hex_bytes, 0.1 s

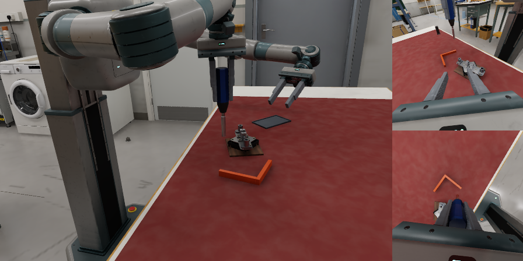R 64 236 829, 1 100 1, -100 1 -2, 34. L 292 333 1052, -61 53 -59, -69 0 72, 60. Base. Camera 488, -2 38 93, 100 6 0

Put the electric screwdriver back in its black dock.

91C876804800800800CF88027FE803800800800873800800800
